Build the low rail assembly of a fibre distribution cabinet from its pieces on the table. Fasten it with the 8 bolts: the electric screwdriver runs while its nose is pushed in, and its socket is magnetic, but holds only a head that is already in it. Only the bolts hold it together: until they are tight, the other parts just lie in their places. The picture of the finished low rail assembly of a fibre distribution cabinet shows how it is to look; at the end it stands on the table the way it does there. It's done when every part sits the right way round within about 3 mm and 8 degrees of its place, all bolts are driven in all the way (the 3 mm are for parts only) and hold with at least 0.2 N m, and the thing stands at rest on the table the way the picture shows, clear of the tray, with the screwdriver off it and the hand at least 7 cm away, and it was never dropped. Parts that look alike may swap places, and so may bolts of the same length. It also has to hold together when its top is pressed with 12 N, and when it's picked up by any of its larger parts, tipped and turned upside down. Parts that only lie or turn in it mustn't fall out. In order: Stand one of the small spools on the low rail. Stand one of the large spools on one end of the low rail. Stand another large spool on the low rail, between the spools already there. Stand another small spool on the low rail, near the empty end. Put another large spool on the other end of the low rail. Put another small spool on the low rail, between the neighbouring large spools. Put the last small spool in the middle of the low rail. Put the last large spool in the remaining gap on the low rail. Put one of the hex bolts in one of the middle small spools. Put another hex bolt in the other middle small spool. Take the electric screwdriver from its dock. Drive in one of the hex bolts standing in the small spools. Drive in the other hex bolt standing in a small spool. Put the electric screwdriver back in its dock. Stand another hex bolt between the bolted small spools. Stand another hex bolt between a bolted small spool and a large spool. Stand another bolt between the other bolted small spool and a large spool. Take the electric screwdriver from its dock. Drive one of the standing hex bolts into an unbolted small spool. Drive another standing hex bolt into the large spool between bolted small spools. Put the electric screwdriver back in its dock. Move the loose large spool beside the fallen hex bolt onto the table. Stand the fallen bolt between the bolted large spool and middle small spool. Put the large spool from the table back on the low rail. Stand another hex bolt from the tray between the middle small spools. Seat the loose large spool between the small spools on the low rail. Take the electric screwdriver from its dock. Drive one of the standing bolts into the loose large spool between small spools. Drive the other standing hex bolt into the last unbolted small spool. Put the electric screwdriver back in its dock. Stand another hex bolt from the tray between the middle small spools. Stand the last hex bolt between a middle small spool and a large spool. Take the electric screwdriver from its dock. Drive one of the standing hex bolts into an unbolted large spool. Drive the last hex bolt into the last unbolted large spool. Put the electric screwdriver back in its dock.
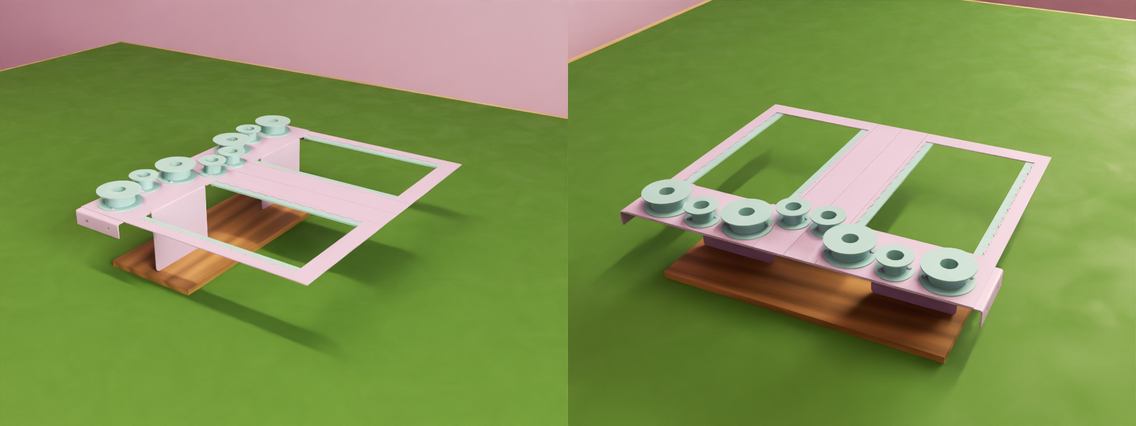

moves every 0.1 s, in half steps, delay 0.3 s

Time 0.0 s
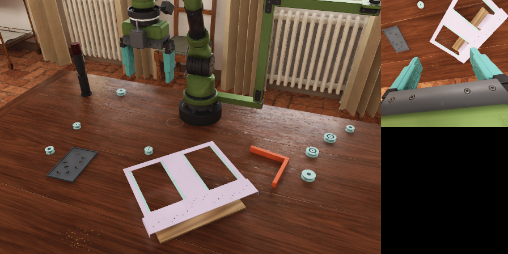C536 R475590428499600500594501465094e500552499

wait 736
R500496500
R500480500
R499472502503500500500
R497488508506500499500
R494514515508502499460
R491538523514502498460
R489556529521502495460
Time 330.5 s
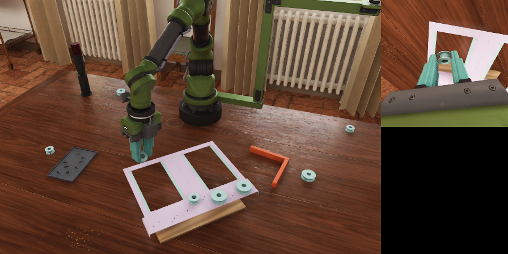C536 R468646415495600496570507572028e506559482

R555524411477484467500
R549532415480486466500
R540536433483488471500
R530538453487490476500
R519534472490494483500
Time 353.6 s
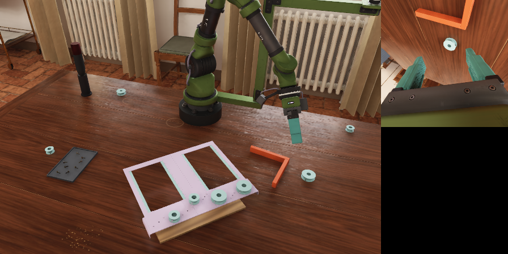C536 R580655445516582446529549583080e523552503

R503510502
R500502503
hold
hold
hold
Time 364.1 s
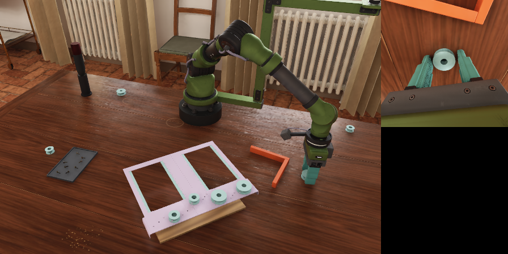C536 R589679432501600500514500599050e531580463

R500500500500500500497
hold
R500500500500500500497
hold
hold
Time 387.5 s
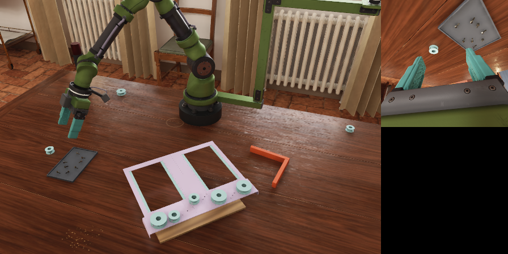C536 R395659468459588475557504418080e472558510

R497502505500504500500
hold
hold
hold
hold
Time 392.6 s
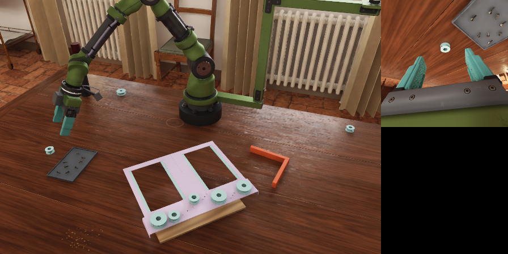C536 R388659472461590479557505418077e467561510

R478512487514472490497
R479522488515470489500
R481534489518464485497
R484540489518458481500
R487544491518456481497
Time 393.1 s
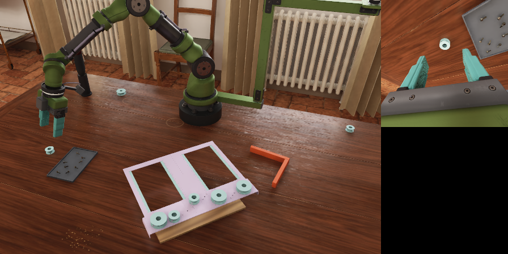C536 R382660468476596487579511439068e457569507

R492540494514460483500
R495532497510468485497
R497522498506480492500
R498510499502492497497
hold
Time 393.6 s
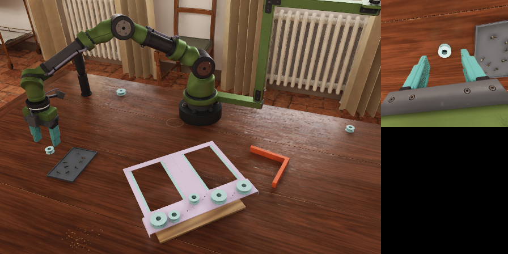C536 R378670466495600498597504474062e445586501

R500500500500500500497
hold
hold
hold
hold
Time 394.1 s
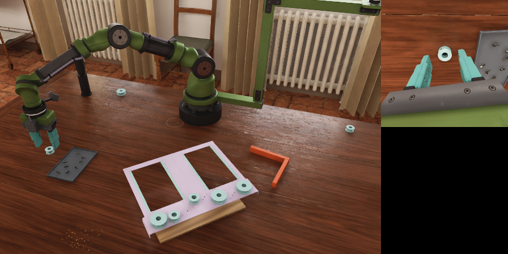C536 R377673465500600500599500484053e442591500

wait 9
R500506500
R500514500
R500522500
R500524500500502500500
R500520500
R500514500
hold
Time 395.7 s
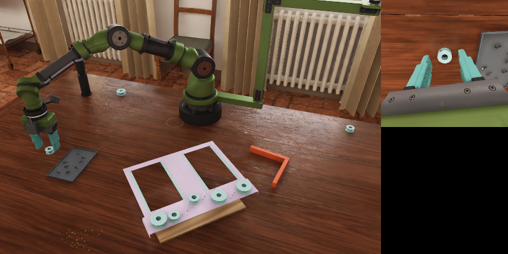C536 R377676465500600500599500484053e442592499

hold
R500500500500500500497
hold
hold
hold
R500500500500500500497
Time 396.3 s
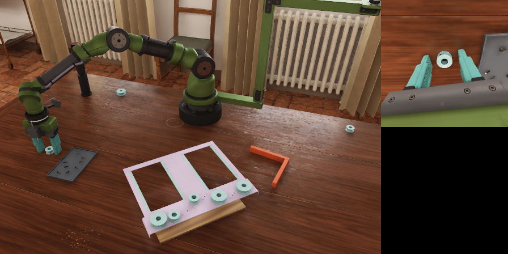C536 R377679465500600500598500483053e441593499

hold
R500500500500500500497
hold
R500500500500500500497
hold
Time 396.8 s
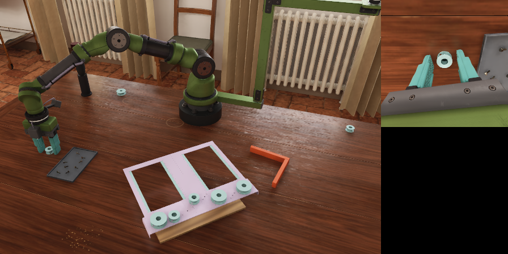C536 R377679465500600500598500483044e441593499

R500500500500500500497
hold
R500500500500500500497
hold
R500500500500500500497
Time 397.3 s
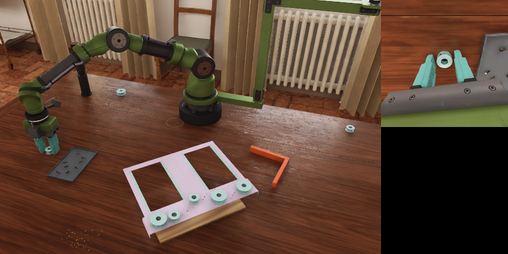C536 R377679465500600500598500483038e441593499

hold
R500500500500500500497
hold
R500500500500500500497
hold
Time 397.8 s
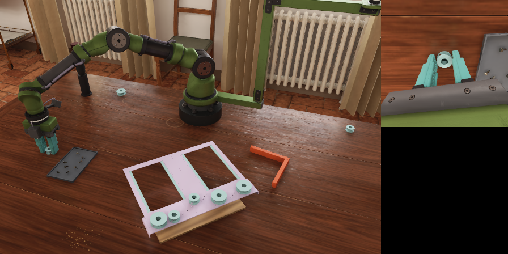C536 R377679465500600500598500483029e441593499

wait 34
R503484500500496500500
R509462497500490500500
R525444488500480500500
R545436478500470500500
R562436467500466500500
R571442462500464500500
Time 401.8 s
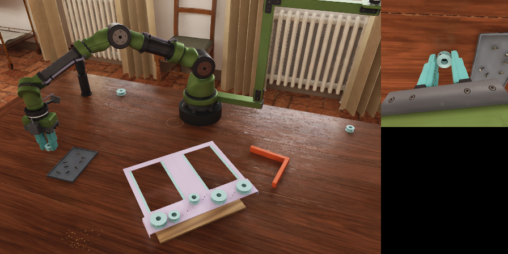C536 R378675465500600500599500486028e443590500

R581452457500462500500
R591462456501462498500
R597474455501462498500
R597486455500460500500
R597494458498462499500
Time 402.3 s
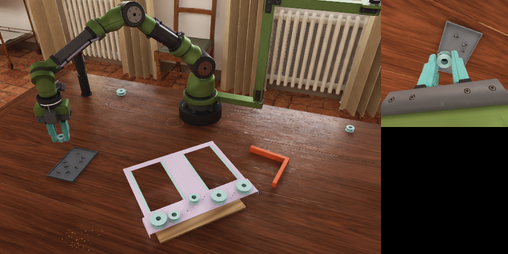C536 R398658455499600500597501522028e454574500

R597498458500462497500
R596500457501462498500
R595502454500462500500
R596500453500462500500
R598498454501462498500
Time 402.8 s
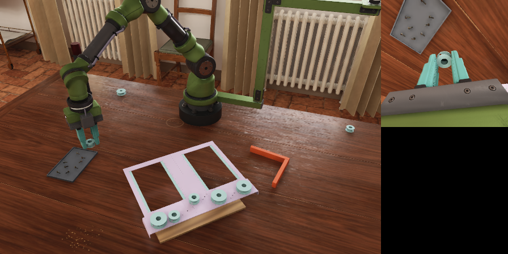C536 R425655443500600500583501556028e466564499

R598498454501462498500
R598500454500462500500e517498483
R598500451498462499500
R595500451498462499500
R592498455500462500500
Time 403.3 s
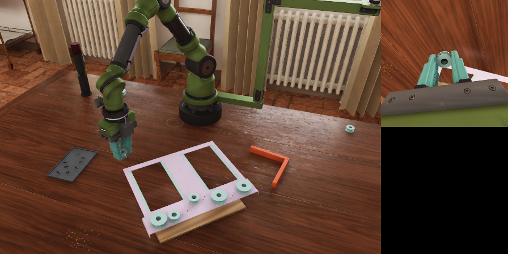C536 R452655430500600500556500583028e475561495

R593500458500462500500
R596500457500462500500
R597500455500462500500
R599500457500462500500
R596498457498462499500
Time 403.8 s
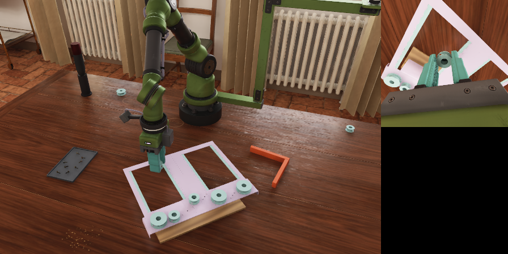C536 R476655418500600500526500596028e479562488

R597496458498462499500
R599494459501462498500
R596494464500462500500
R591496468500464500500
R573504473500470500500
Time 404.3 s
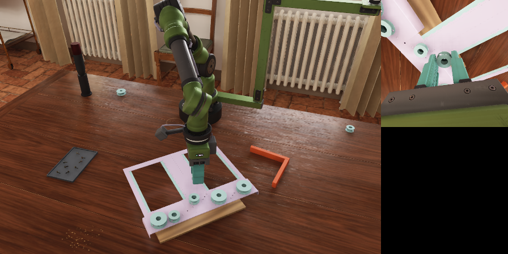C536 R506654405500600500486500599028e486567476

R551516482498478499500
R528520491498486499500
R511518495
R501514498500498500500
R500506500500498500500
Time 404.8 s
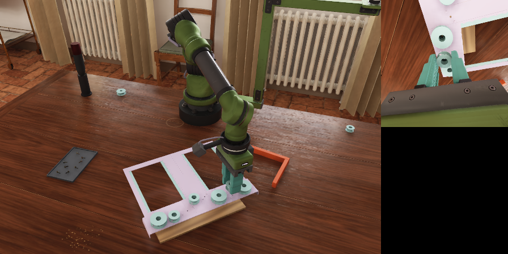C536 R525655399500600500460500592028e495573466

hold
hold
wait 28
R499502502
R499506502
R499508502
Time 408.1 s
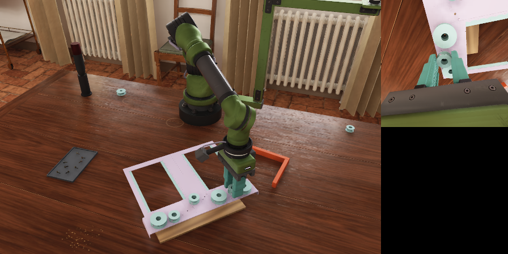C536 R527658398500600500457500590028e495575465

R500508503
R502510501e492508494
R500510500
R500510500501500498500
R500508500
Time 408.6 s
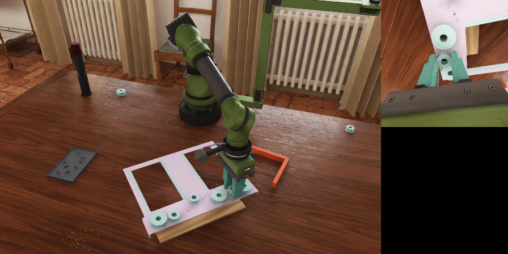C536 R527660398500600500457500590028e495575464

R500506500
R500504500
hold
hold
hold
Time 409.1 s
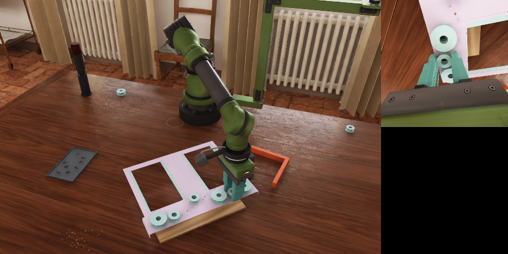C536 R527662398501600500457500590028e494577463

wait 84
R500502500500500500505
hold
R500500500
hold
R500498500
R502484501
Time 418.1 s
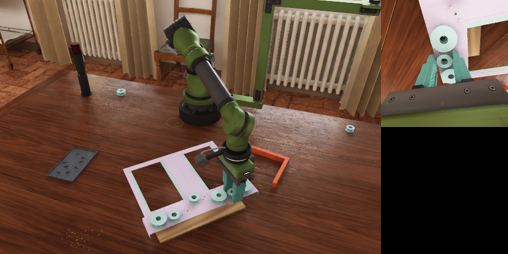C536 R527662398501600500457500590033e494577463

R505466503
R515466510498498499500
R528476519
R546490535500498497500
R566502546499496494540
R576510555499494494540
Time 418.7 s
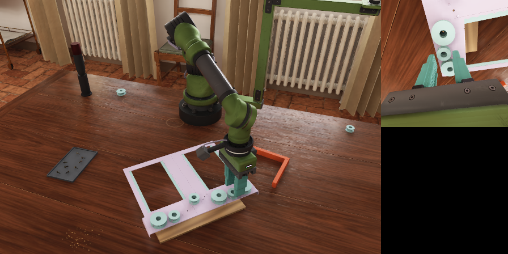C536 R528657399501600500456501590033e494574465

R580514563500494493540
R581516566500496493540
R581516566500496493540
R582516567500494493527
R582516567500494493500
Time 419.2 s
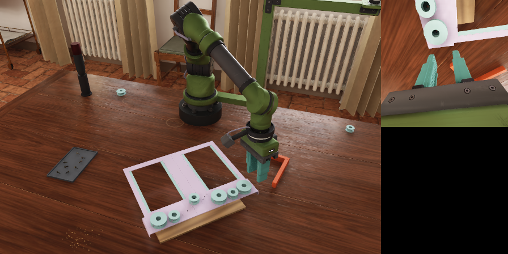C536 R546657413506600499453504588038e499569469

R581516566503496492500
R582514567503496492500
R582514564503494492500
R583514563503494492500
R585514564505494493500
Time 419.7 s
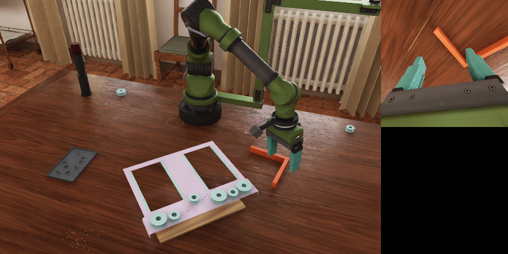C536 R567661430512599499449507586080e506567471

R585514564505494493500e545518488
R585512564505496493500
R586512565506496495500
R585512567506494495500
R583514570506494495500
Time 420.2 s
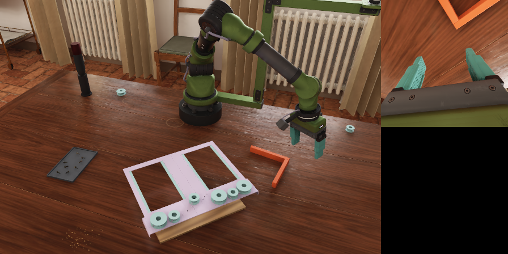C536 R592666449519598504445507583080e518570469

R584514568506494495500
R584512566508494496500
R580512563508494496500
R577512561508494496500
R564512552507496497500
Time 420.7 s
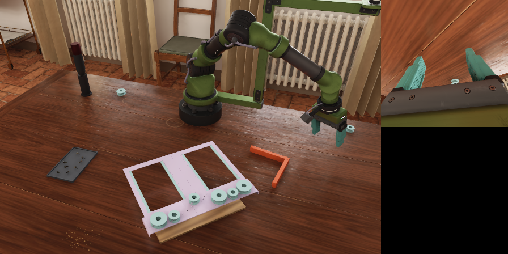C536 R614669467522597510442505581080e535576469

R549510542505498496500
R534508528502498497500e523524502
R522504518501498498500
R510502510
hold
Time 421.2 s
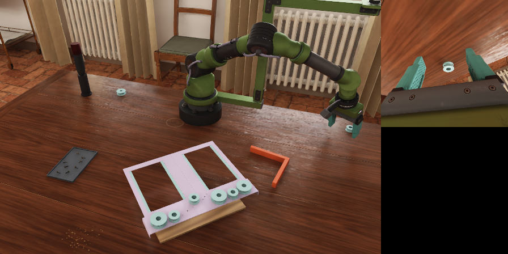C536 R635673484524595518438501578080e551585471

hold
hold
hold
hold
hold
hold
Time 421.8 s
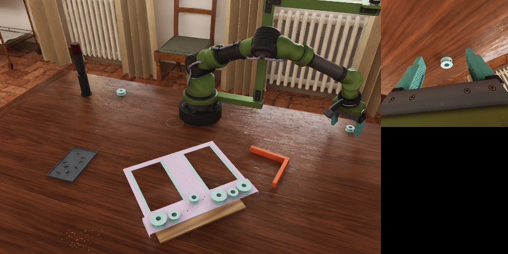C536 R638673487525595519437501578080e553587471

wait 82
R502500501502502501497
R502500501506510502500
R503500502510522502500
R505498503515534506500
R507498505519542508497
R505500506523548509500
R505500506525552510497
R507498505525552513500
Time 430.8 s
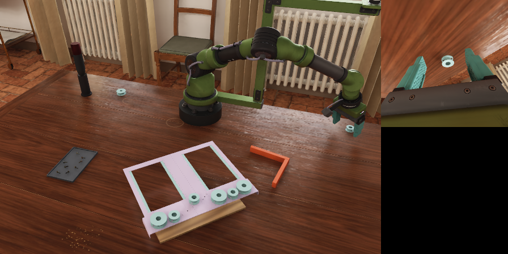C536 R639673487526594522451493587077e553588471

R508498506525552513497e501508496
R507498507526550516500
R505498506527550517497
R505498506527550517500
R507500505526550516497e500510493
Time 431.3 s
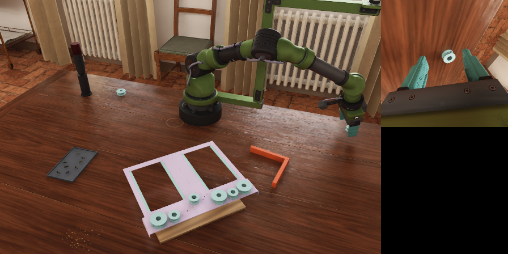C536 R640673489529591531498468595068e553589470

R505500506526548518500e498516489
R505498506528548519497
R507498507527548521500
R507500505527548521497
R507500505528546522500
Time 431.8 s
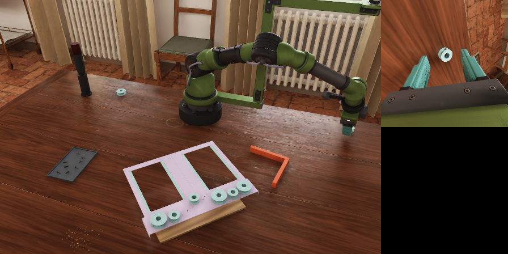C536 R642673490531587540547450573062e553591469

R507500505529546525497e503516492
R505500506529544525500
R505498506529544525500e500514493
R507500507528544527500
R507500505529544528500e503514495
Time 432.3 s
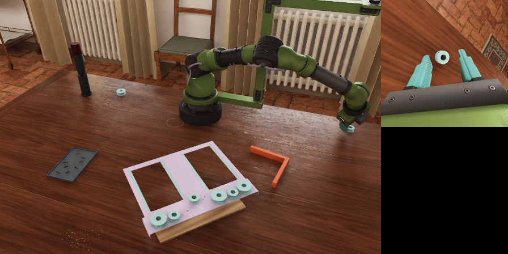C536 R644673492532582548582451529053e554594468

R505502506529542528500e501518491
R504502505528540529500
R503500502527538528500
R502502504524532524500
R502508501517522517500
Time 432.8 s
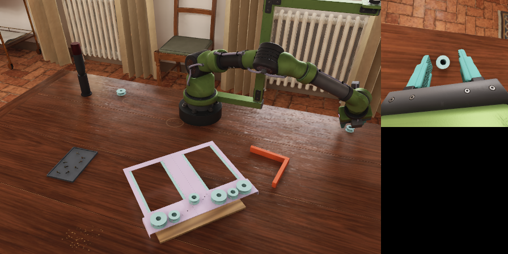C536 R645673493534576556594470484053e555598467

R500512500509514511500
R500514500504508505500e500514493
R502516501502502501497
R500512500
R500504500
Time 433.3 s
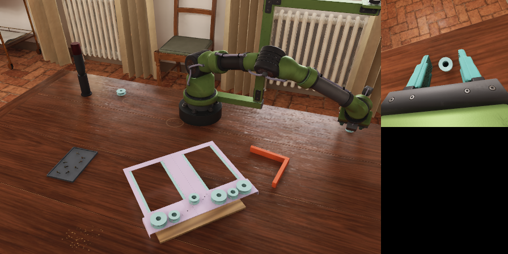C536 R646674494534571561588499452053e556600467

hold
R500500500500500500497
hold
R500500500500500500497
hold
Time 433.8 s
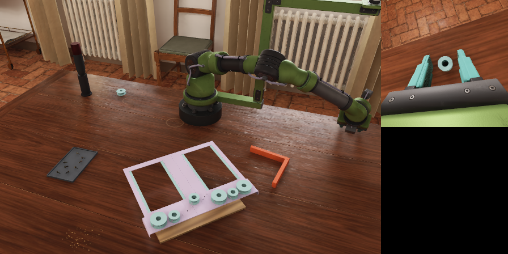C536 R646677494534571562587500452050e556602466

R500500500500500500497
hold
R500500500500500500497
hold
R500500500500500500497
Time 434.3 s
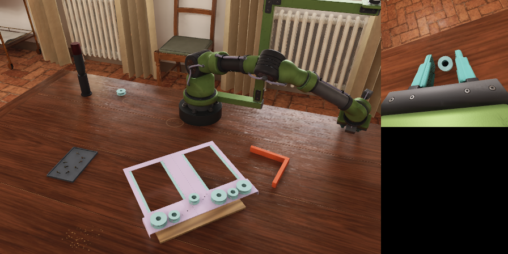C536 R646677494534571562587500452041e557602466

hold
R500500500500500500497
hold
R500500500500500500497
hold
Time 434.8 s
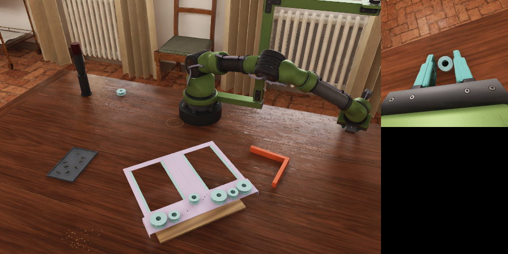C536 R646677494534571562587500452035e557602466

R500500500500500500497
hold
R500500500500500500497
hold
hold
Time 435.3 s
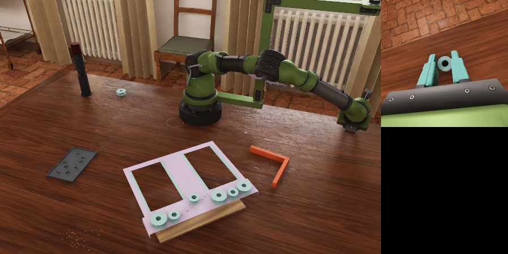C536 R646677494534571562587500452028e557602466

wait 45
R500498500
R497486498500498500500
R491468496500492500500
R471462489500486500500
R448468483500480500500
R423476473500472500500
R405484468500466500500e454486475
R398488465500464500500
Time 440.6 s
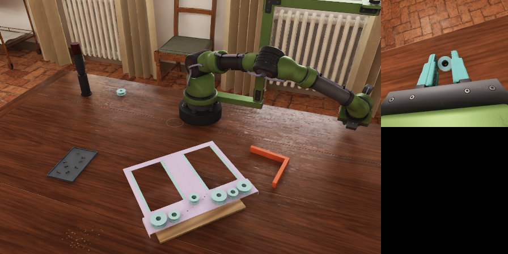C536 R643671493531571563590500457028e555599466

R394492463502464501500
R393490464502462501500
R391490463500462500500
R393488462499462502500
R394488460500462503500
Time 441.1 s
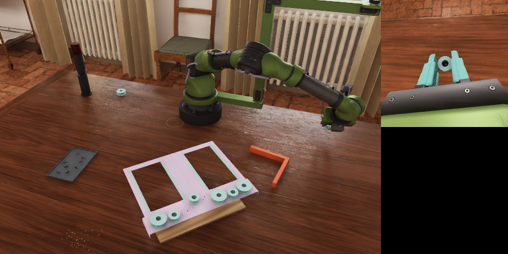C536 R618666484511571570599499485028e542593460

R397488460502462501500e461486493
R395488458502464501500
R397488455499462502500
R398488451499462502500
R400488447502462501500
